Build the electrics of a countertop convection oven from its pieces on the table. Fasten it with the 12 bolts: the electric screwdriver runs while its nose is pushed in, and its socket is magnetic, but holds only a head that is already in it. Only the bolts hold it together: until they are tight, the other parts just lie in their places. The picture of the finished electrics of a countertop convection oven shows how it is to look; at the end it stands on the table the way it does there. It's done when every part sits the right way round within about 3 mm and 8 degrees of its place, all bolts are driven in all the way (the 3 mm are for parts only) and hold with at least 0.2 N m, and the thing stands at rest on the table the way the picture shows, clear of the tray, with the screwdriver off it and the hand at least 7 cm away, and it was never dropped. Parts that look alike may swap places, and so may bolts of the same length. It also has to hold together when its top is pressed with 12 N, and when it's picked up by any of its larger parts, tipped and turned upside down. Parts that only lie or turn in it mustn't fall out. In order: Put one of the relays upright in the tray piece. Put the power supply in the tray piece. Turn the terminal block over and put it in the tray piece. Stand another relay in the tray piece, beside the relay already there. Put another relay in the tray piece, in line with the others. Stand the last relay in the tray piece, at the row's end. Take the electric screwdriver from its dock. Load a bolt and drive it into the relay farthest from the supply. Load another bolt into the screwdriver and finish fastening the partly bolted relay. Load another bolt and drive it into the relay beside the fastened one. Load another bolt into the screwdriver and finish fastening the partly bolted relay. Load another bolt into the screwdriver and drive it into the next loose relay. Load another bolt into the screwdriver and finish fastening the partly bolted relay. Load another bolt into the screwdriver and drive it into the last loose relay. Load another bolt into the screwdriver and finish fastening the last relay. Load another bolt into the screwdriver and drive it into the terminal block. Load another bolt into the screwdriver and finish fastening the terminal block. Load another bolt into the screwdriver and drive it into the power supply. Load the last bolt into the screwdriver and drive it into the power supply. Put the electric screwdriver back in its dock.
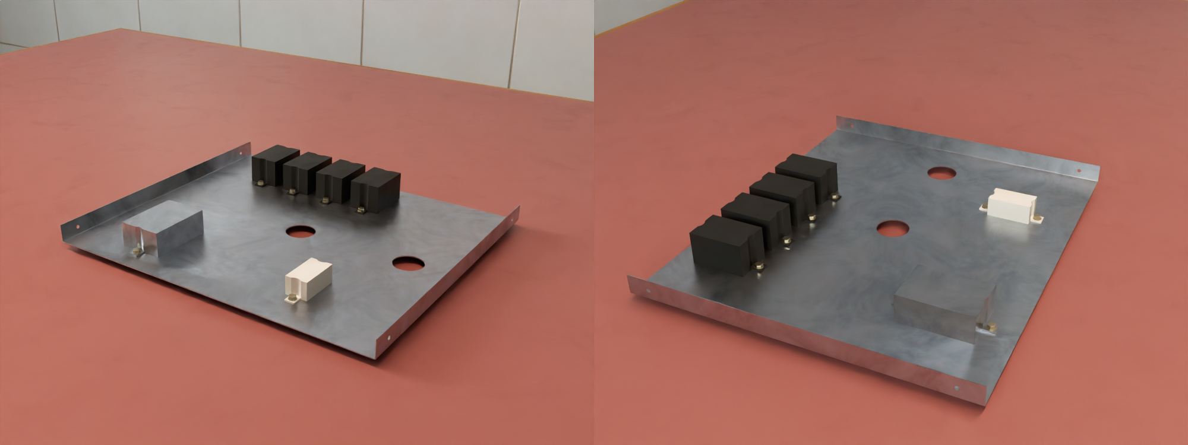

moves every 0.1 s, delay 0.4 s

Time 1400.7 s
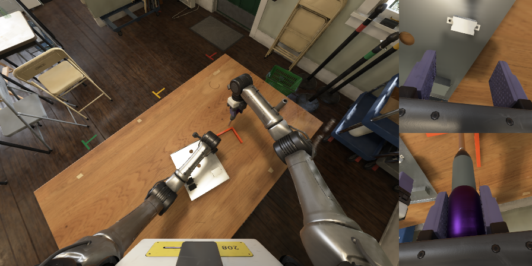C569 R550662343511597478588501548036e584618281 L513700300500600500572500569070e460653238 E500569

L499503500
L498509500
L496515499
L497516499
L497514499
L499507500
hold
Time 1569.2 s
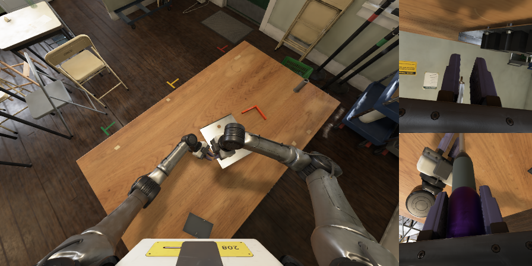C569 R522654284479598492532499405036e608624261 L517705287571556457552499585017e442653243 E500569

R524502532505475495500 L497502454523531499500
R523504536504473495500 L497502452524531499500
R522504538503472495500 L498502451523529499500
R522504539503471495500 L498503450522528499500
R523504539502471496500e499482514 L498502451521526500500
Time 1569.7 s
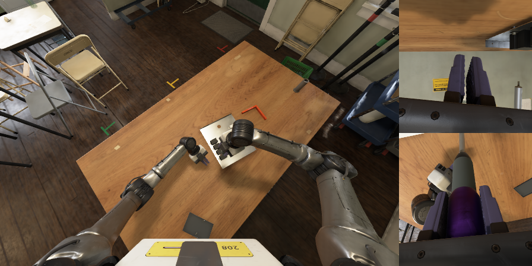C569 R534654292487599494560503420036e614617262 L511706272552570451582476552007e432654238 E500569

R523504538500471496500 L497501454521524500500
R522504537499471496500 L499501454520522500500
R520504536498471497500 L500502454519521501500
R521503536497472498500 L500502454518519502500
R522502538497472498500 L498501455518517504500
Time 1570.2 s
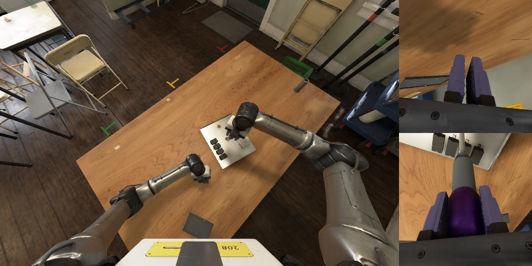C569 R544656310496600493589501455036e614609269 L510707249532586461594465500007e423656229 E500569

R522503538496473499500 L497500454516516505500
R520504537495473499500 L498500454515514506500e504504484
R520505535494475500500 L498502455513513507500
R518506533494478500500 L498504459512511507500
R514507526495483500500 L499507466509509507500
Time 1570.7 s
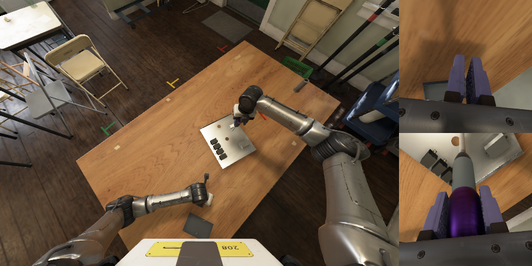C569 R555659330504599488600497505036e608603276 L509708226518597484587477457007e421657219 E500569

R509507519497487500500 L500509475506506505500
R506507511498492500500 L500509487503503503500
R503506506499496500500 L499508495
L500505499
hold
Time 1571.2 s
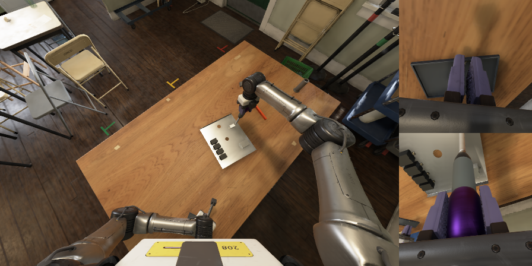C569 R564662346508598480591501542036e597601284 L509710204505600502578497437007e425659211 E500569

L501500500500500500500
hold
hold
hold
hold
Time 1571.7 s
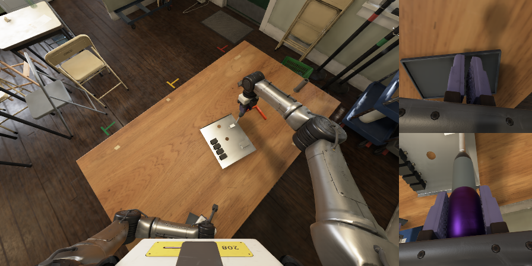C569 R566664348509597480588501547036e595601285 L509713202504600504577500436007e426659210 E500569

hold
hold
hold
hold
hold
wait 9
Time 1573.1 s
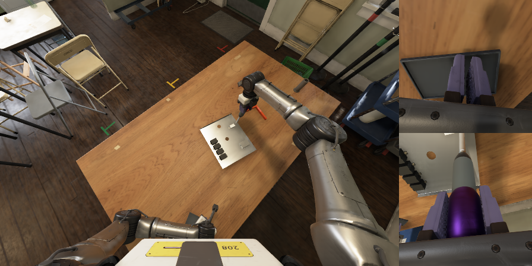C569 R565664348509597480588501547036e595601285 L509712202503600504577500436007e426659210 E500569

hold
hold
hold
hold
hold
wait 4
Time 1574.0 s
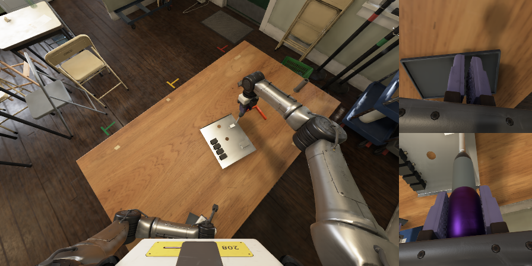C569 R565664348509597480588501547036e595601285 L509712202503600504577500436007e426659210 E500569

hold
hold
hold
hold
hold
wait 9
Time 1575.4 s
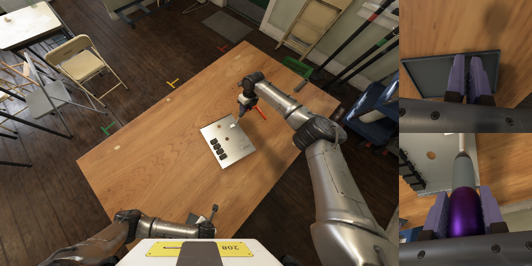C569 R565664348509597480588501547036e595601285 L509712202504600504577500436007e426659210 E500569

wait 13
R500500501 L499500500500502500500
R500503501 L499499500500507500500
R499506501 L498498498500514501500
R499510501 L497498496500522501500e502498519
R500512500 L495498494500531502500
R501512501 L493498494501538502500
R501509501 L493498492500541502500
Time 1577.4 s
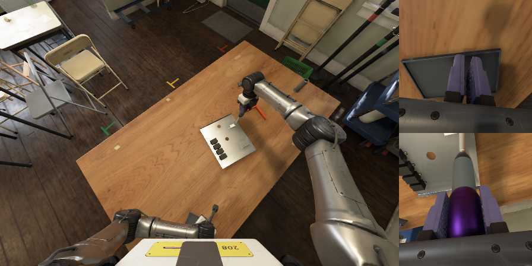C569 R565666348509597480588501547036e594602285 L508712202504600504572500431007e426659212 E500569

R501506501 L493498492500542502500e508495531
R500503501 L494498493500542502500
L494497493499543502500
R500499500 L495496492499543502500
L494497492499543501500e517492530
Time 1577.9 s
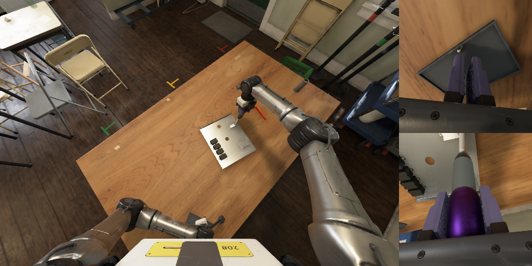C569 R565672348509597479588501547036e591604285 L505711198502600503519502402007e428657226 E500569

L494498492499542501500
L494499492499542501500e513494517
L494498491499542501500e505498504
L494498490499542501500e497502495
L494498491499543501500e496503493
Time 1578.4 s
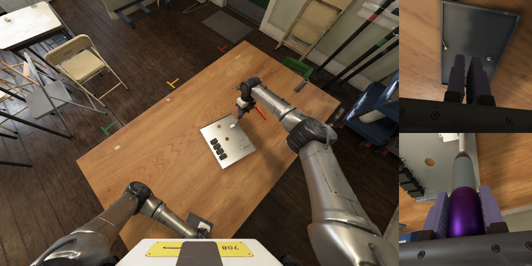C569 R565672348509597480588501547036e591605285 L502710194501600501444501417007e436653241 E500569

L494498492498543501500e497501496
L494497492498543501500e499500499
L493498493498543500500e495501495
L493500493498541500500e495502494
L493501493498539500500e495502494
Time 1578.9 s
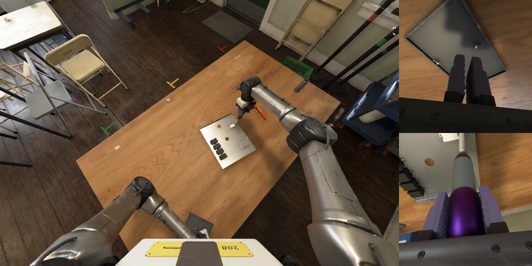C569 R565672348509597480588501547036e591604285 L499709189499600499401499487007e436653241 E500569

L495503494498534500500e495503493
L497506495499526500500e494503491
L498508497499516500500e494503491
L499508499500508499500e493502491
L500506500
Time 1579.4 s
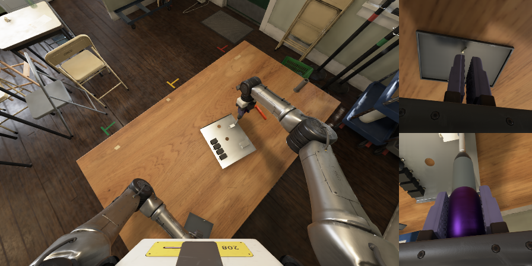C569 R565672348509597480588501547036e591605285 L496708185497600497414499550007e434654238 E500569

L500503500500500500500
hold
hold
hold
hold
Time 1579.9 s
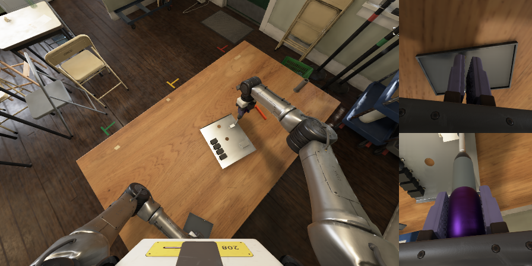C569 R565672348509597480588501547036e591604285 L495712184497600497426500567007e432655235 E500569

hold
hold
hold
hold
hold
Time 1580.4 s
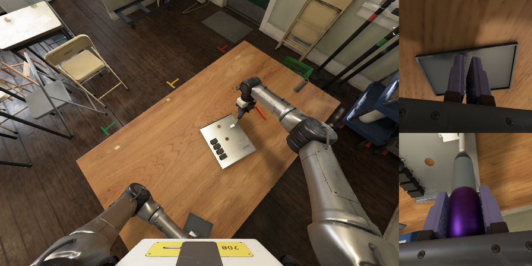C569 R565672348509597480588501547036e591604285 L495712184496600496426500567007e432655235 E500569

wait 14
R500499500
R499499500
R498499499
R498499499
hold
R500500500
hold
hold
R499500501
R499501501
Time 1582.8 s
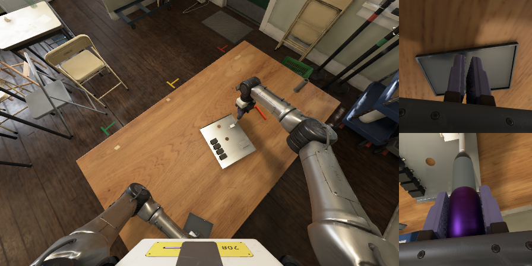C569 R565672348509597480588501547036e591605284 L495712184496600496426500567007e432655235 E500569

hold
R500500500
R500500500
hold
hold
hold
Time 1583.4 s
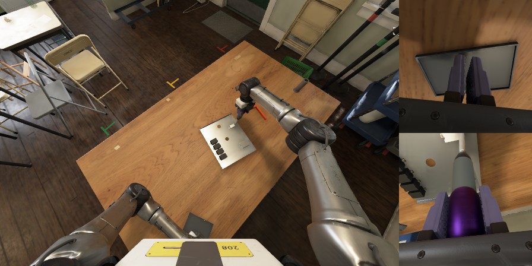C569 R564673348510597480588501547036e591605285 L495712184496600496426500567007e432655235 E500569

hold
R500499500500500501500
hold
hold
hold
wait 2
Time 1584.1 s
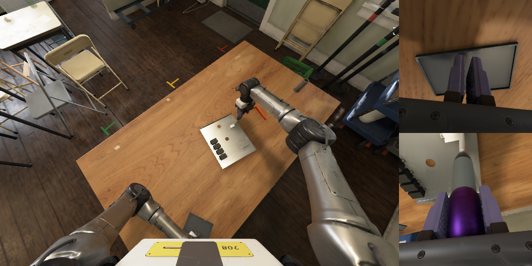C569 R565673348509598480588501547036e591605284 L495712184497600496426500567007e432655235 E500569

hold
hold
hold
hold
hold
hold
hold
hold
hold
hold
hold
hold
hold
hold
hold
hold
hold
R500499500
R500500500
R500501499
R500501499
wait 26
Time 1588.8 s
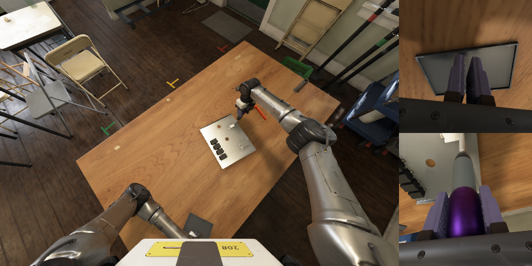C569 R565674347509598480588501547036e591605284 L495712184497600497426500567007e432655235 E500569

R500502500
hold
R499503499
R499503498
R500504498
hold
R500503499
R500503499
hold
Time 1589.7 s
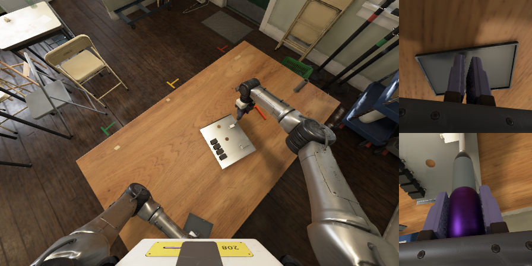C569 R565674347509598480588501547036e591606284 L495712184497600497426500567007e432655235 E500569

R500502499
hold
hold
hold
R500503500
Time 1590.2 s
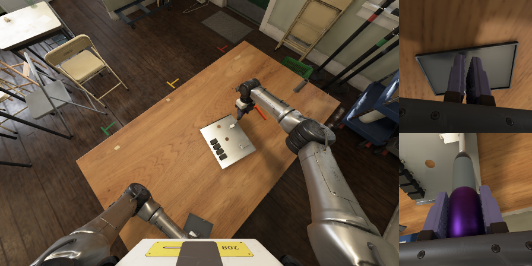C569 R565674348509598480588502547036e591606284 L495712184497600497426500567007e432655235 E500569

hold
R500503499
hold
hold
R500503499
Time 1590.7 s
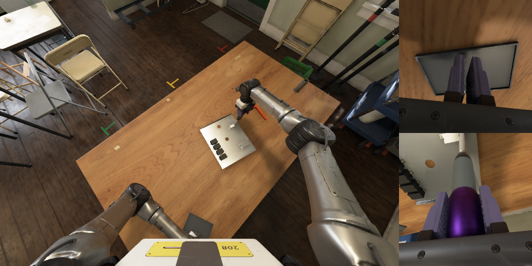C569 R565674348509598480588502547036e590606284 L495712184497600497426500567007e432655235 E500569

hold
R499503499
hold
hold
hold
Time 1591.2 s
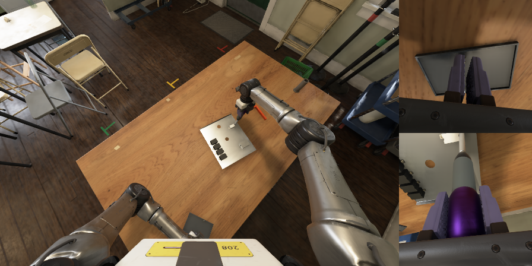C569 R565675348509598480588502547036e591606284 L495712184497600497426500567007e432655235 E500569

hold
hold
hold
R500503499
hold
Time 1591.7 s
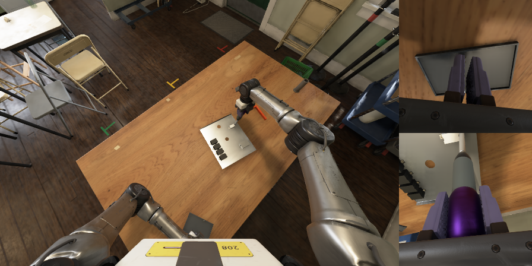C569 R565675348509598480588502547036e590606284 L495712184497600497426500567007e432655235 E500569

hold
R499503499
hold
R499503499
hold
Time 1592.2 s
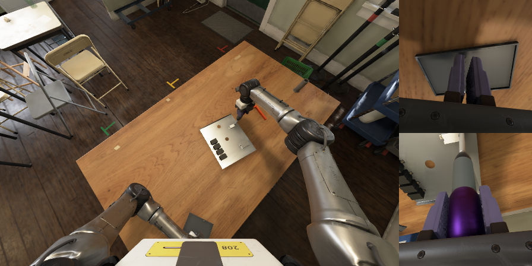C569 R565675348509598480588502547036e590606284 L495712184497600497426500567007e432655235 E500569

hold
R499503499
hold
R500503498
R500504498
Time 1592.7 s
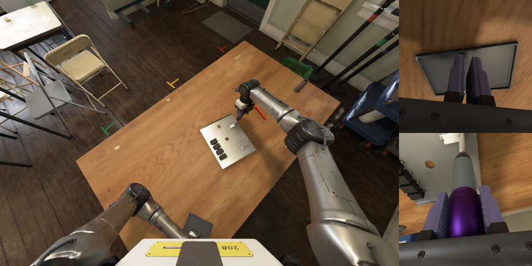C569 R565675348509597480588501547036e590606284 L495712184497600497426500567007e432655235 E500569

hold
hold
hold
hold
hold
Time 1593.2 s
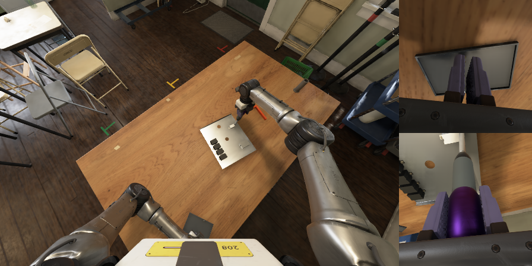C569 R565675348509598480588501547036e590606284 L495712184497600497426500567007e432655234 E500569

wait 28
R499502499
R500500499
R500499499
R500497499
R499495499
R499494500e503494502
R499492501
R500492501 L500500501
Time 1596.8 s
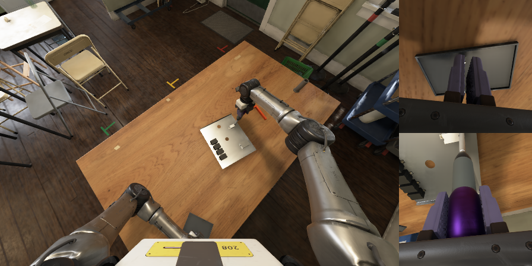C569 R565675347509598480588501547036e591606284 L495712184496600497426500567007e432655235 E500569

hold
R500497500
hold
hold
hold
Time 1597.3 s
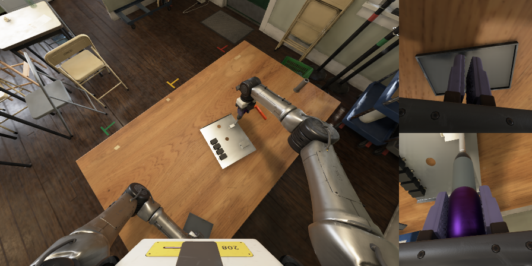C569 R565672347509598480588502547036e592604285 L495711184497600496426500567007e432655235 E500569

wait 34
R500497500
R500496500
R500494500
R500494500
R500492500
R500489501
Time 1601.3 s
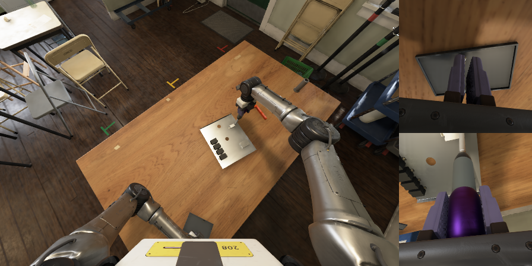C569 R565671347509598480588501547036e593603285 L495712184496600496426500567007e432655235 E500569

R501485501
R501481500
R500478500
R499479501
R499484501
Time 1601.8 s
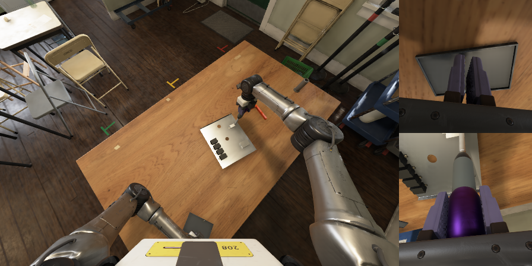C569 R565667347509598480588502547036e594601285 L495712184496600496426500567007e432655235 E500569

R499491500
hold
hold
hold
hold
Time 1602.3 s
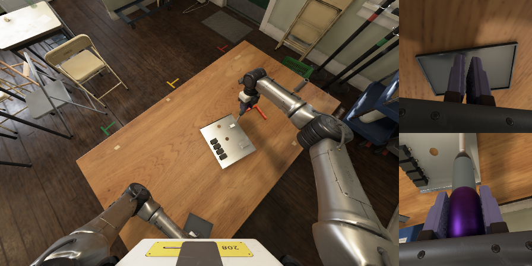C569 R565658347509598480588502547036e597598285 L495712184496600497426500567007e432655235 E500569

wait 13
L500500500498500501500
L499502499495499504500
L498505499492498507500
L498506498488498510500
L498506498487497511500
L498505498488497510500
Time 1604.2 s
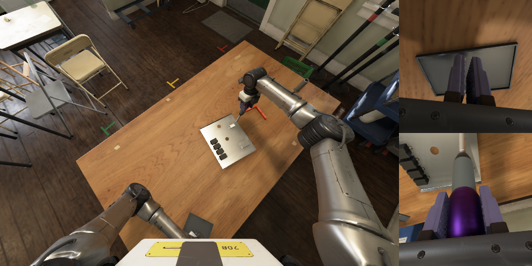C569 R564658347509597480588502547036e597598285 L495712184495600495426500567007e432655235 E500569

L499504498491498508500
hold
L500501500
L499501501
L499502501
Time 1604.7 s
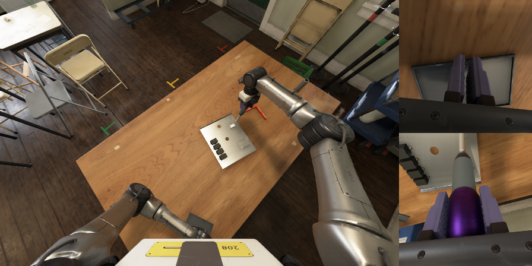C569 R564658347509597480588502547036e597598285 L493715183478594473422500563007e434655235 E500569

L501503501
L501504500
L501504500
L500505500
L500504500
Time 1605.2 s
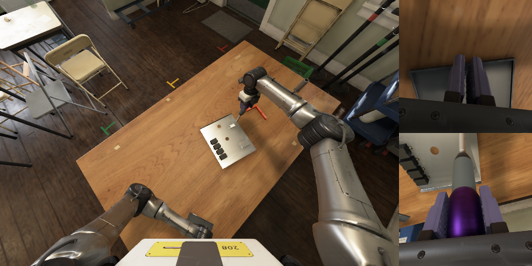C569 R564658347509597480588502547036e597598285 L493716183477593473422500563007e434655234 E500569

L500504500
hold
L501502501
hold
L501501501500500500493
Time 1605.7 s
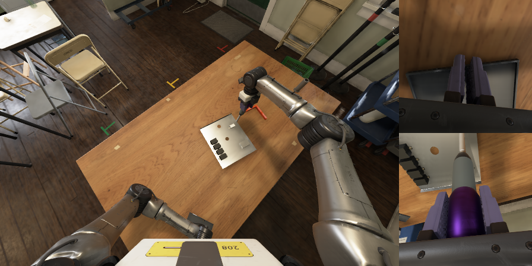C569 R564658347509597480588502547036e597598285 L493718183478593473422500563007e434656234 E500569

hold
hold
hold
R501498501
hold
hold
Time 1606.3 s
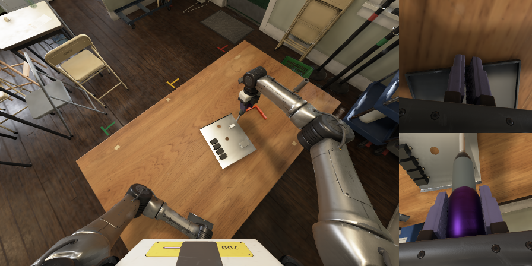C569 R564658347509597480588502547036e597598285 L494718183477593472422500563007e434656234 E500569

hold
R500499500
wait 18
R499499499501501500500 L500498500
R498499496501502499500 L499494500
R496498491502505499500 L499488503500497500500
R494498487503508500500 L500484507501493500500
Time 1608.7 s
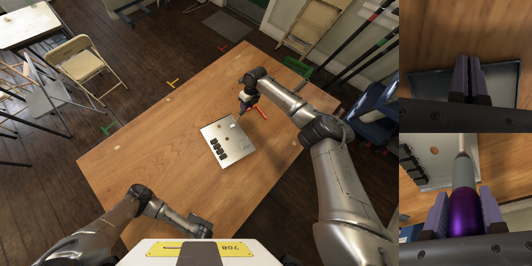C569 R564658347509598480588502547036e597598285 L494718183478594473422500563002e435656234 E500569

R492497482504512500500 L502485515501484501500
R490497477504515499500 L504488524502474502500
R488496474505517500500e518503487 L505491533502465503500
R486497472505519500500 L505495540501459504500e472495493
R487496471505521500500 L506498542500457505500
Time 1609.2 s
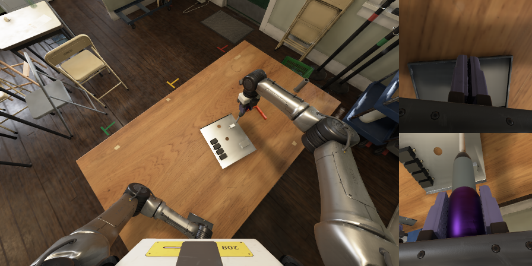C569 R562657342508598483593499536036e602600281 L494712186481594471416499554002e431655235 E500569

R486496470504521501500 L506500542499456506500
R487494469504521502500 L507498540497457507500
R487495469503522502500 L507497540495457508500
R487496469502523502500 L506497539493458510500
R485495468502523502500e509506489 L506498540492457511500
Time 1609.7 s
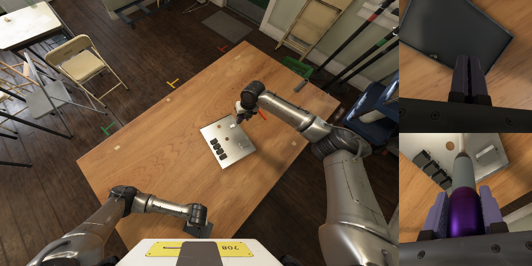C569 R555656327504599490600496502036e611603274 L497710205497593463402491485002e418653233 E500569

R484495469501522502500 L506499540491457512500
R483496469501522503500 L507500539489458513500
R484496470500523503500 L507500537488459514500
R486495470500523503500 L507499536487459514500
R486494471499522504500 L508497535486459514500
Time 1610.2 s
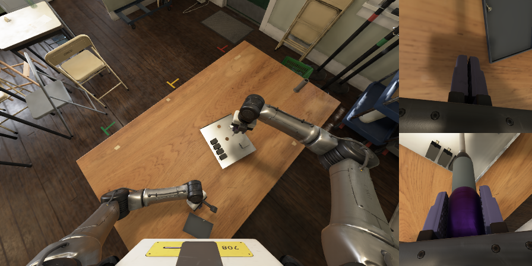C569 R548654310498600494593500463036e617607268 L500709226512589455443469424002e416654229 E500569

R486495470498522504500 L508496536485460515500
R485495469497522504500 L507496536484461515500
R486496468496522504500e501509491 L506497536483462515500
R485496469496521504500 L506498534482462515500
R486497472495519504500 L507498533481463515500
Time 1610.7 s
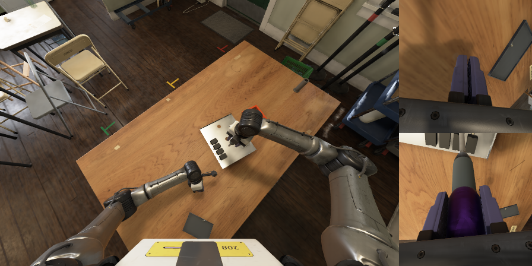C569 R540652294490599495570504429036e618612262 L504708245527581448517443420002e422655229 E500569

R486497479496516503500 L507498533480463516500
R485498487497513503500 L506497534479463516500
R485498496498509502500 L505497533478463515500
R486499503498506501500 L505498533478463515500
R487500509 L505499532477464515500
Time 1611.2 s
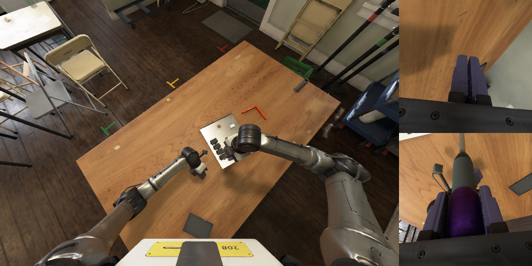C569 R532650279481598493539501408036e617618258 L507706265544571445577439482002e431656231 E500569

R488501512 L505498533476465514500
R489502511 L506498532476466513500
R490501509 L507499530476468513500
R493501506 L510500521480473511500
R497500504 L513499511485479508500
